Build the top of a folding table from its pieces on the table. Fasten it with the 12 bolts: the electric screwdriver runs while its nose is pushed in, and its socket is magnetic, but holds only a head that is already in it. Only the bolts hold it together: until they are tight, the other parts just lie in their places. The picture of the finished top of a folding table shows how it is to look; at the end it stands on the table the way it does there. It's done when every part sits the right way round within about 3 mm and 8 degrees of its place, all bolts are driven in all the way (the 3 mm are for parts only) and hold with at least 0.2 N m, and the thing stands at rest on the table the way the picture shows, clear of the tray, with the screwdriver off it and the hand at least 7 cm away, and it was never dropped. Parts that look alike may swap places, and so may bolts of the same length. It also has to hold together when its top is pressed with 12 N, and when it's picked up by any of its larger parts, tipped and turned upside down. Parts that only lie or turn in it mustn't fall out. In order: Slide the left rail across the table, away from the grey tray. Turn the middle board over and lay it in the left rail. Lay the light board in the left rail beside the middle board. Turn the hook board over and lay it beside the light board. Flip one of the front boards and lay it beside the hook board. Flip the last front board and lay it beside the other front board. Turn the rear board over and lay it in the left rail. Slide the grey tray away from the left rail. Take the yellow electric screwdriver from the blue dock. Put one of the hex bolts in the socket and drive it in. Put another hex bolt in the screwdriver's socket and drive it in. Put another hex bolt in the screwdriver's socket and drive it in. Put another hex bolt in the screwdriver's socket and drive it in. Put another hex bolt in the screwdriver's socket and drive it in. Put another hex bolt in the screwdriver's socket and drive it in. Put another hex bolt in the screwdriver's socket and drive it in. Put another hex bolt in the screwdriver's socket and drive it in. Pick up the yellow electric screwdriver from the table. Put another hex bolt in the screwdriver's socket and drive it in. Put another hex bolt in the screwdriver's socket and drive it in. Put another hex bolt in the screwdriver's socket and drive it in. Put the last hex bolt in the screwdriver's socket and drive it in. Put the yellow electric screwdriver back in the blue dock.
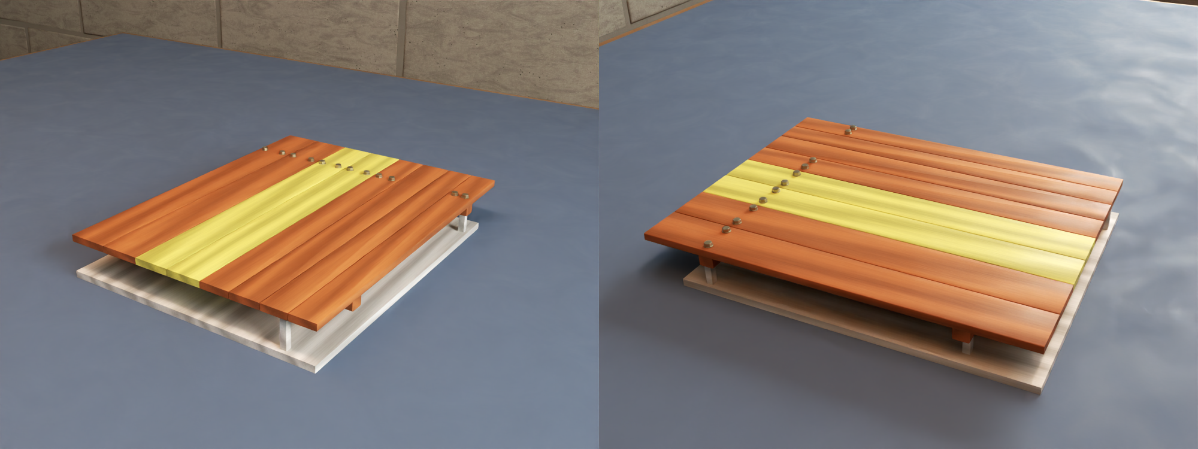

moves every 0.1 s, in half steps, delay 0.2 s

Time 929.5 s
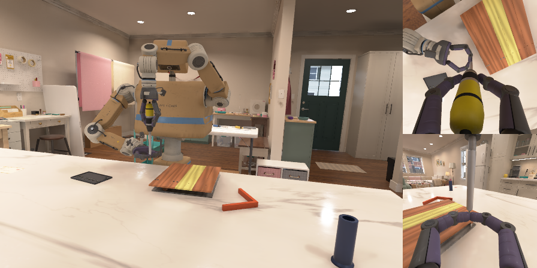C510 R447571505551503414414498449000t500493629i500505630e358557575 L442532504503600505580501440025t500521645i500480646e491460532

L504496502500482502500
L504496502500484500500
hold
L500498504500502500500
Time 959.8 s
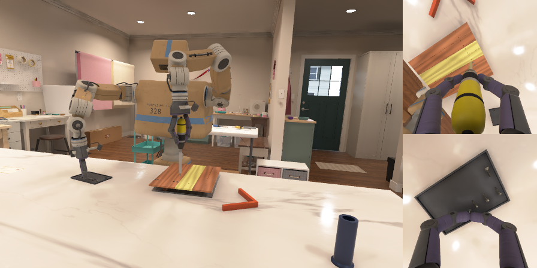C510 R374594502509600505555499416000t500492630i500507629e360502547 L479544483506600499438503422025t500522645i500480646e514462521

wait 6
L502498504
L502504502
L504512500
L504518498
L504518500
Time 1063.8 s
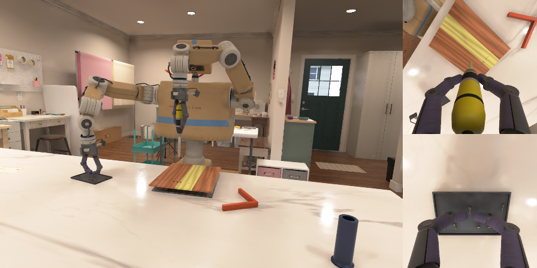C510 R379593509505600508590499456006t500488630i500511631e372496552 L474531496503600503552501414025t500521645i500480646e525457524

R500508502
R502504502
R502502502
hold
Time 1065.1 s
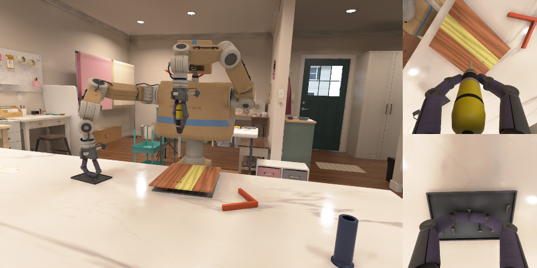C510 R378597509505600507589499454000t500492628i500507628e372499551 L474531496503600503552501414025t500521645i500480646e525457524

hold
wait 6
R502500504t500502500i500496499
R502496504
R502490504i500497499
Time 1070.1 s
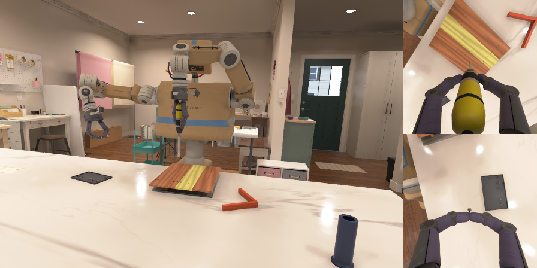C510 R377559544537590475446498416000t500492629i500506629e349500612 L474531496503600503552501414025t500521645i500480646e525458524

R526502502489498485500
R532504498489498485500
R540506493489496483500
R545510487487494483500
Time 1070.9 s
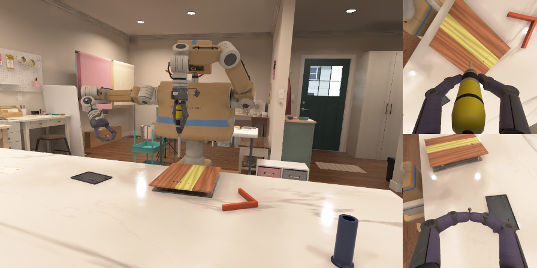C510 R390563543558572462446498416000t500493629i500506630e351509623 L474531496503600503552501414025t500521645i500480646e525458524

R564512469489492485500
R566512465489494485500
R567514463489496483500e494494442
R569514463489496483500
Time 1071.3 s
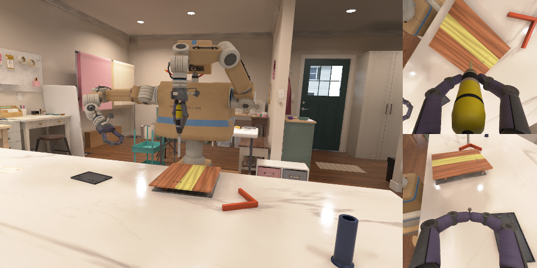C510 R403566537568562461451498413000t500493629i500506630e349506617 L474531496503600503552501414025t500521645i500480646e525458524

R573514462489496483500e499510430
R573512462491498483500 Le498496496
R573514462491500485500e508526425
R573512460489500485500
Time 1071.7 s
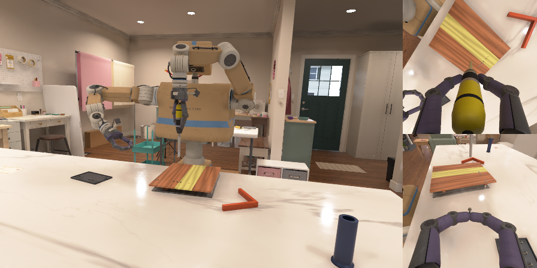C510 R418569528576550460454498411000t500493629i500506630e348505603 L474531496503600503552501414025t500521645i500480646e524459525

R571516463491502485500
R573512460491502485500
R572512465491504485500
R570510465491506487500
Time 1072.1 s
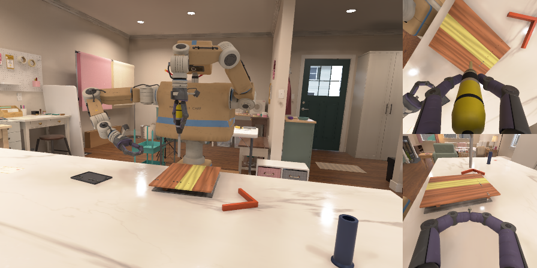C510 R431572521581540458455498411000t500493629i500506630e351511587 L474531496503600503552501414025t500521645i500480646e525458524

R568510465491508487500
R566508467491508487500e536546451
R564506471491510489500
R562506471493512490500
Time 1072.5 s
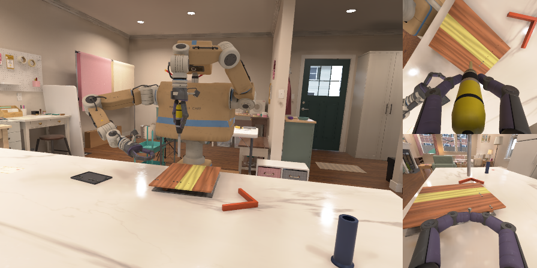C510 R448575511584527453452498412000t500493629i500506630e357521575 L474531496503600503552501414025t500521645i500480646e525458524

R558506474493512488500
R554502476493514490500
R551500480493516492500
R549500482493516492500e543544479
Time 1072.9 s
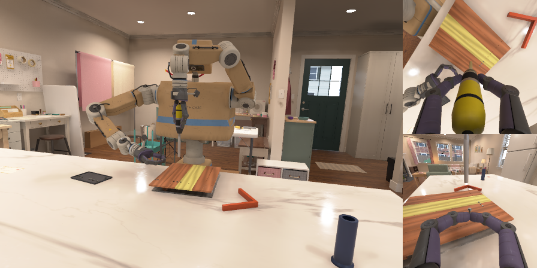C510 R461577505582517446446498416000t500493629i500506630e365531568 L474531496503600503552501414025t500521645i500480646e525457524

R543500487493518492500
R541498489494520494500
R535494491494520494500
R532494498496520494500
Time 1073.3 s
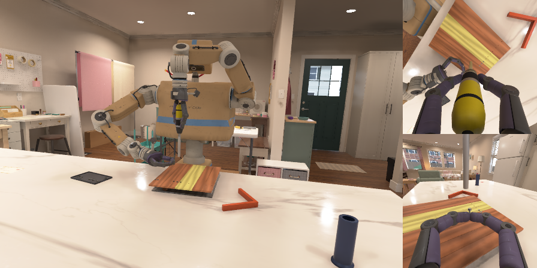C510 R470577500577510437436498423000t500493629i500506629e373540564 L474531496503600503552501414025t500521645i500480646e525458524

R526492502496522496500
R522490504496524498500
R516490505498524498500
R512490505498522498500e536532505
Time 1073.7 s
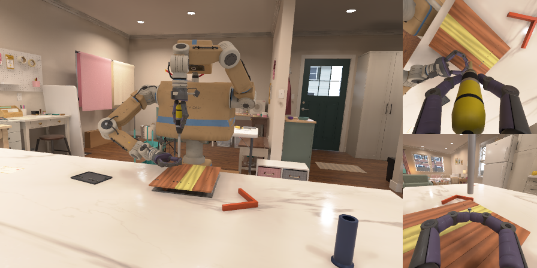C510 R477576499567505426426498433000t500493629i500506629e381550565 L474531496503600503552501414025t500521645i500480646e525458524

R510488503498518500500
R510488501500514500500
R510490497500508500500
R508490493500504500500
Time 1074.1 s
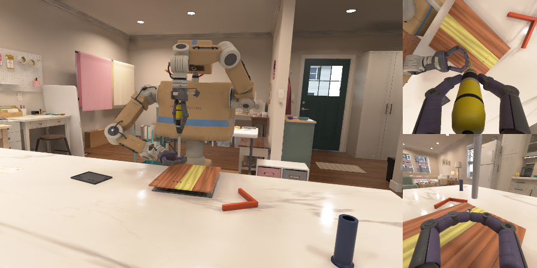C510 R479575499554503416416497446000t500493629i500506629e389557566 L474531496503600503552501414025t500521645i500480646e525458524

R508490493498502500500
R506492496
R504496498
hold
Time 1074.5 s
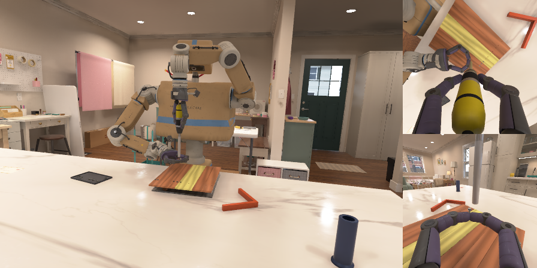C510 R481573497551503414414498449000t500493629i500506629e392558566 L474531496503600503552501414025t500521645i500480646e524458524

hold
hold
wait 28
R500496500 L502496502500506500500
R498494500 L502496502500512500500
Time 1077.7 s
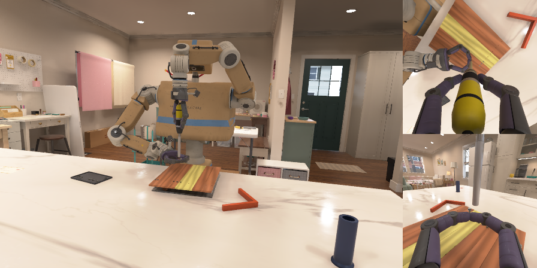C510 R481573497551503414414497449000t500493629i500506629e392558566 L474531496503600503552501414025t500521645i500480646e525458524

R494494498 L502496502500520500500
R494492496 L504498504498528500500
R494492498 L504498504498528500500
R496492500 L502496502500524500500
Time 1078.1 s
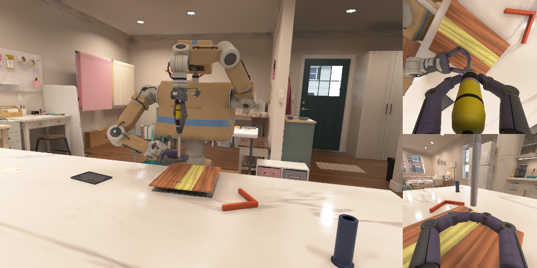C510 R480572496551503414414497449000t500493629i500506629e391558566 L474531496504600503542501409025t500521645i500480646e524457525

L502496502500516500500
L502496502
hold
hold
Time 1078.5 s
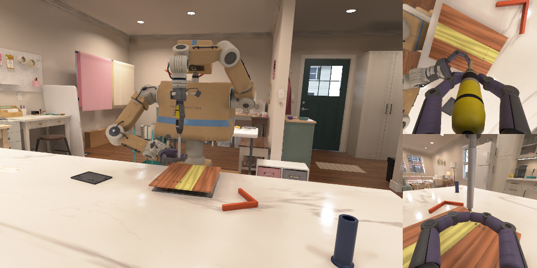C510 R479571496551503414414497449000t500493629i500506629e390557565 L474531496504600502528501404025t500521645i500480646e524457526

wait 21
L502500504
hold
hold
L502496504500496502500
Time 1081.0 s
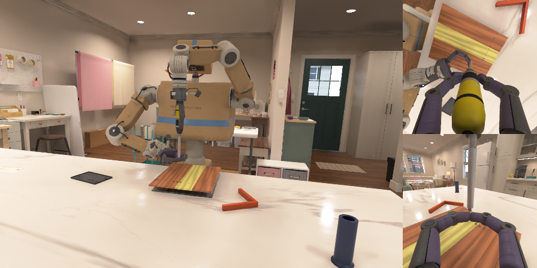C510 R479571496551503414414497449000t500493629i500506629e390557565 L474531496504600502528501404025t500521645i500480646e524457526

L502496504500490502500
L504498502500486500500
L504498502500486500500
L502496502500488500500
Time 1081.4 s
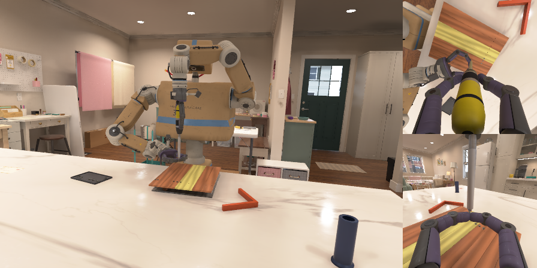C510 R479571496551503414414497449000t500493629i500506629e390557565 L474532497503600502531501405025t500521645i500480646e525457525

L502496502500488500500
L502498504500490500500
L502498504500490500500
L502496502500492500500
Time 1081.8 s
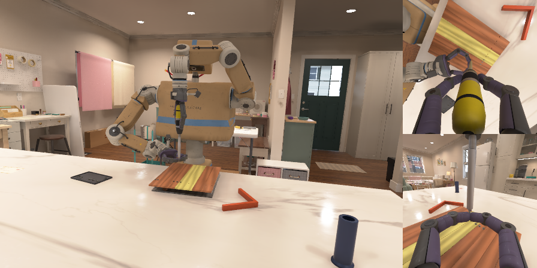C510 R479571496551503414414497449000t500493629i500506629e390557565 L474532496503600503540501408025t500521645i500480646e525457525

L502496502500492500500
L502498504500492500500
L502498504500492500500
L504496502500494500500
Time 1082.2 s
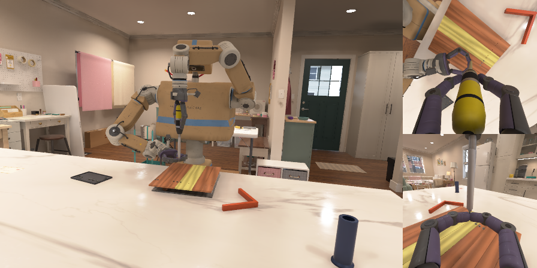C510 R479571496551503414414497449000t500493629i500506629e390557565 L474532496503600503546501411025t500521645i500480646e525458524

L504496502500494500500
L502496502500494500500
L502496502500494500500
L502498504500494500500
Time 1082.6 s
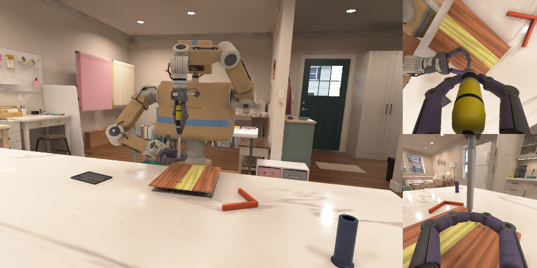C510 R479571496551503414414497449000t500493629i500506629e390557565 L474532496503600503550501414025t500521645i500480646e525458524

L502498504498492500500
L504496502498492500500
L504496502500492502500
L502498504500492502500
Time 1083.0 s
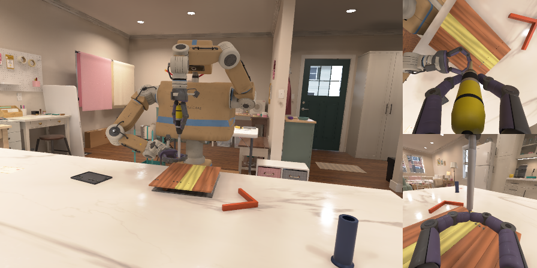C510 R479571496551503414414497449000t500493629i500506629e390557565 L474532496503600503555501416025t500521645i500480646e524458524

L502498504500492500500
L502496502500492500500
L502496502500490500500
L502498502500488500500
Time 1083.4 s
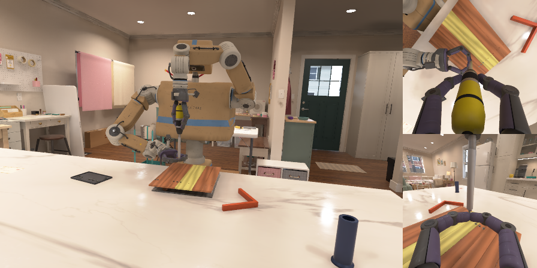C510 R479571496551503414414497449000t500493629i500506629e390557565 L474532496502600503559501419025t500521645i500480646e525458523

L502498504500486500500
L504496504500484500500
L504496504500482500500
L502496502500486500500
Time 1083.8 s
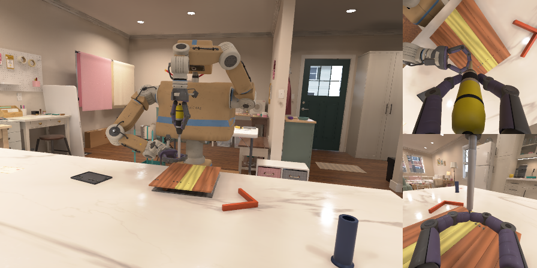C510 R479571496551503414414497449000t500493629i500506629e390557565 L474532495502600504566501425025t500521645i500480646e525459523

L502498502500496500500
L502498502500504500500
hold
hold
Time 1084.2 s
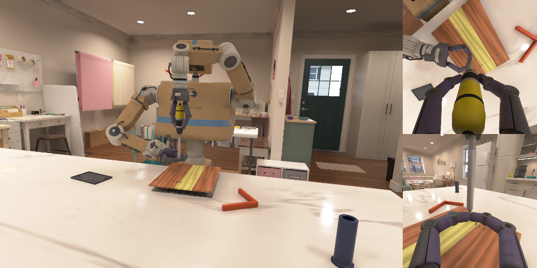C510 R479571496551503414414497449000t500493629i500506629e390557565 L474532495502600504573501431025t500521645i500480646e525459522

hold
hold
Le491522487
hold
L504498504
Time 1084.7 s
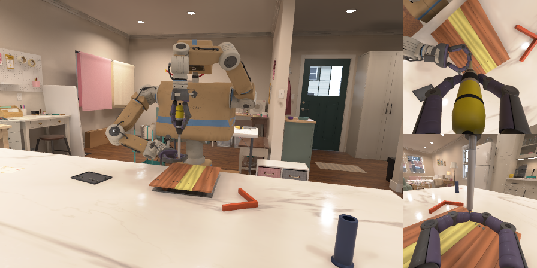C510 R479571496551503414414497449000t500493629i500506629e390557565 L474532495502600504572501430025t500521645i500480646e525459522

hold
hold
hold
hold
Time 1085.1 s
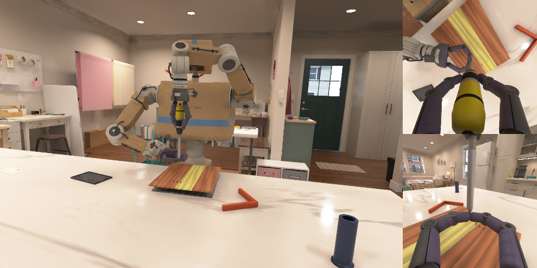C510 R479571496551503414414497449000t500493629i500506629e390557565 L474532495502600504572501430025t500521645i500480646e524462520

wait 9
L502498502500494500500
L502498502500490500500
L502498502500488500500
L502496502500488500500
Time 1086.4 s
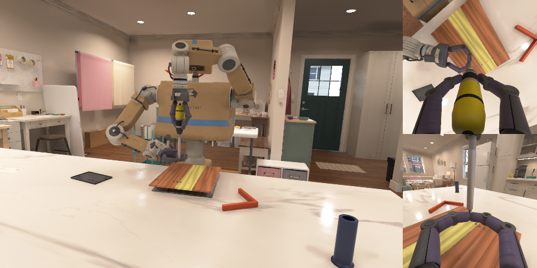C510 R479571496551503414414497449000t500493629i500506629e390557565 L474532495502600504573501431025t500521645i500480646e524462521

L504496502500488500500
L504496502500488500500
L504498504500488500500
L502498504498488500500
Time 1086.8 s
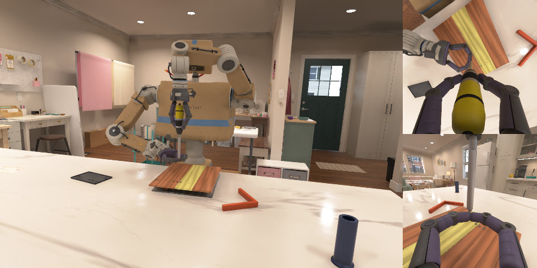C510 R479571496551503414414497449000t500493629i500506629e390557565 L474532494502600504578501438025t500521645i500480646e524462520

L502498504498488500500
L504496504500490500500
L504496502500488502500
L502496502500488502500
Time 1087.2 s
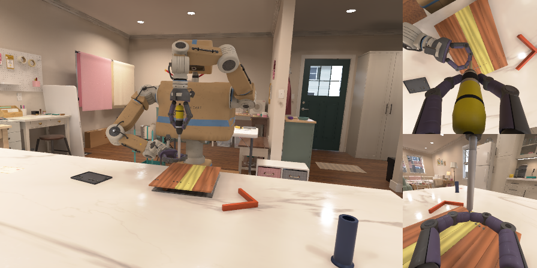C510 R479571496551503414414497449000t500493629i500506629e390557565 L474532494502600504584501445025t500521645i500480646e524462520

L502498502500488500500
L502498504500488500500
L504498504500488500500
L504496502500488500500
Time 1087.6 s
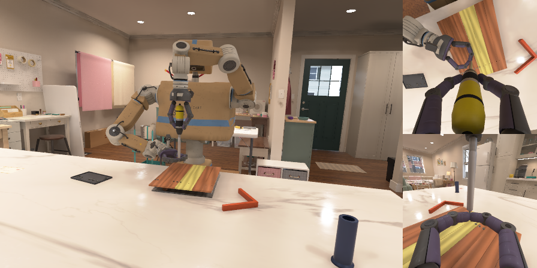C510 R479571496551503414414497449000t500493629i500506630e390557565 L474532494501600504588501453025t500521645i500480646e525463519

L504496502500488500500
L502498504500488500500
L502498504500488500500
L502498504500490500500
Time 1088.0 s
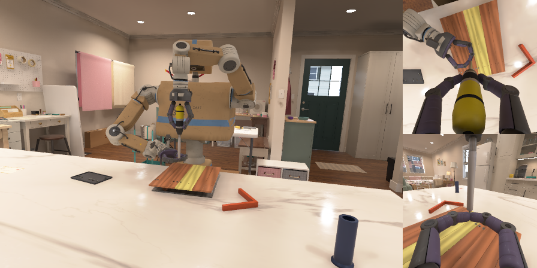C510 R479571496551503414414497449000t500493629i500506630e390557565 L475532494501600504592501461025t500521645i500480646e525463519

L504498504500490500500
L504498504500488500500
L502496502500488500500
L502496502500488500500
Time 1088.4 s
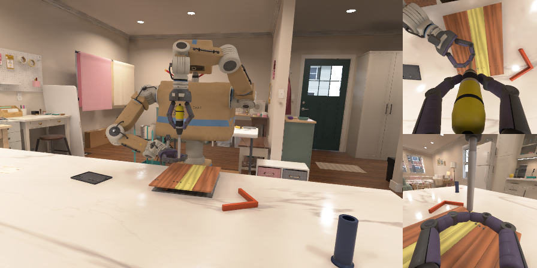C510 R479571496551503414414497449000t500493629i500506630e390557565 L475532494501600505595501469025t500521645i500480646e525463519

L502498504500488500500
L504498504500488500500
L504496502500496500500
L502496502498504500500
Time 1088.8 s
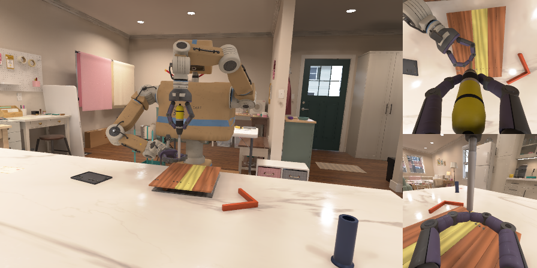C510 R479571496551503414414497449000t500493629i500506630e390557565 L475532493500600505597501477025t500521645i500480646e526463519

L502496504498506500500
hold
hold
L502498502
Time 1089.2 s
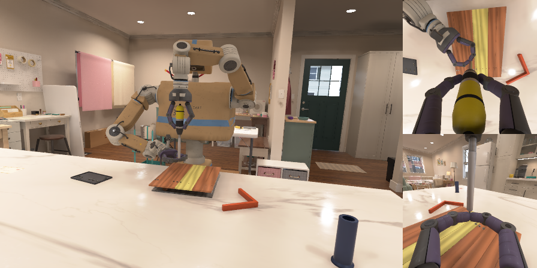C510 R479571496551503414414497449000t500493629i500506630e390557565 L475532493500600504597501478025t500521645i500480646e526462519

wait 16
L502496504
L504494504e500494506
hold
hold
